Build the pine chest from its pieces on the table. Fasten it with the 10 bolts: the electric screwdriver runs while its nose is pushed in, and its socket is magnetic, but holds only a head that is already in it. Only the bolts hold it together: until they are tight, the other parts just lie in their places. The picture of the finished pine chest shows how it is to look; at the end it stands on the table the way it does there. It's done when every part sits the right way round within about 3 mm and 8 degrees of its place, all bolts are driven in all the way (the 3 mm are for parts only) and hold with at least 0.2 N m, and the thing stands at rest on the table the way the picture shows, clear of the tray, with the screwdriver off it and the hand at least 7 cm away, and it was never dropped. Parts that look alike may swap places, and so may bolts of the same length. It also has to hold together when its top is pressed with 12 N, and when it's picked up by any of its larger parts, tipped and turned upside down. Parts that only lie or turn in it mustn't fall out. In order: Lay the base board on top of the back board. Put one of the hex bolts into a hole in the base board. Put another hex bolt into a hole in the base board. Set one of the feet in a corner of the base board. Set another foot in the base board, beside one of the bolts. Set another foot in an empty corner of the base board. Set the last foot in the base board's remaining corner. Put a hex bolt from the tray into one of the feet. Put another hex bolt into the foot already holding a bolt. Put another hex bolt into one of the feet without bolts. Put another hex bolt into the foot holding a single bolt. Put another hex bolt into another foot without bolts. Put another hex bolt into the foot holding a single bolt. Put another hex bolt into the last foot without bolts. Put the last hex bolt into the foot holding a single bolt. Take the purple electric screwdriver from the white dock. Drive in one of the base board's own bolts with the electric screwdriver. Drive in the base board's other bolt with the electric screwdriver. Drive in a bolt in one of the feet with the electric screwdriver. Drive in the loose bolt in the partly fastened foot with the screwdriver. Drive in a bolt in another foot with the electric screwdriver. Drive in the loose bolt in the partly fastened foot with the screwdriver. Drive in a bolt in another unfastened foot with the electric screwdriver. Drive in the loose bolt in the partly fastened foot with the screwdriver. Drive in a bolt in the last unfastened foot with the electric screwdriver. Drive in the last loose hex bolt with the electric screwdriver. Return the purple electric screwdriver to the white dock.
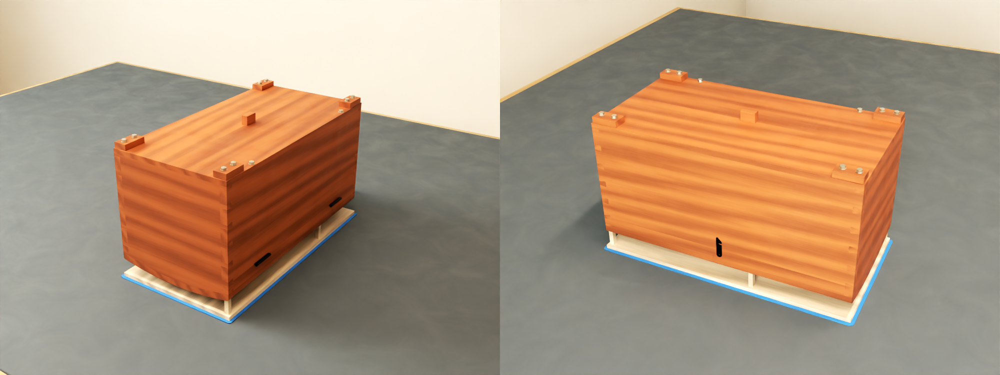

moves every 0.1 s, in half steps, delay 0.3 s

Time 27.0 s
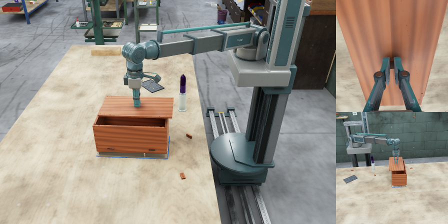C533 R465674530498600499497499400007e482620545

R497514497
R498508499
hold
hold
hold
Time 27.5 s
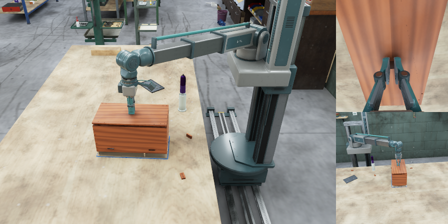C533 R461679526498600499497499400007e478624541

hold
hold
hold
hold
R504498499
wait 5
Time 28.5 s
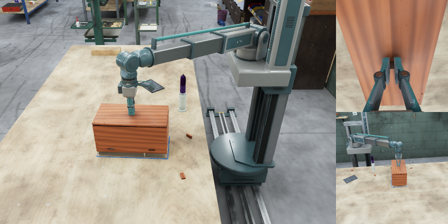C533 R461680526498600499497499400007e478625541

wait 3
R500502500
R500508500
R500512500
R500510500
R500506500
hold
hold
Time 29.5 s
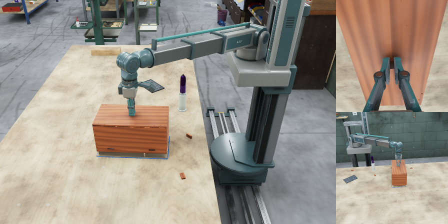C533 R461681526498600499497499400007e478626541

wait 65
R500502500500500500516
hold
hold
hold
R500498500
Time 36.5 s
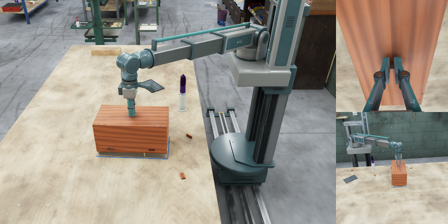C533 R461682526498600499497498400012e478626541

R500494500
R501484502
R502472508
R505466526498500501540
R508466550497502503540
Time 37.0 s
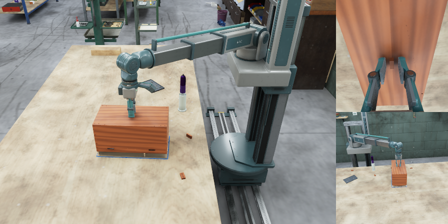C533 R461682526498600499497498400024e478626541

R511474582495504504540
R514484610495508505540
R518494630495510505540
R521500642496510507540
R522506645496512507532
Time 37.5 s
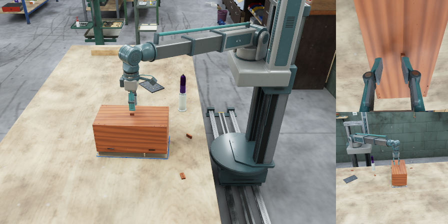C533 R462676534496600497496497400044e480622547

R523516643495512505500
R525528641497514505500
R523536643499514502500
R523542643501514502500
R525542642502514499500
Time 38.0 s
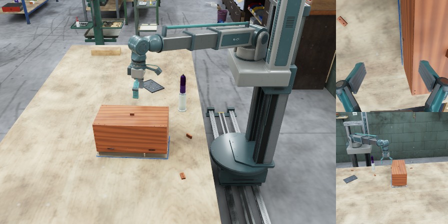C533 R466677560492599494489493401096e488622573

R527544640501516498500
R526546638501518498500
R524550637501518498500
R523550633503518497500
R525548634503518497500
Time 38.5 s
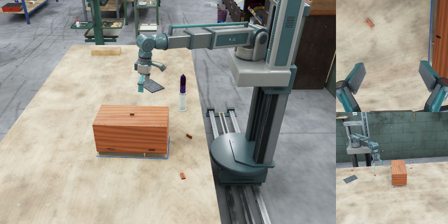C533 R471685587491599494479493402096e495629598

R530544635503520497500
R531544639503522497500
R526544638503522497500
R520544638503522497500
R517548641501522496500
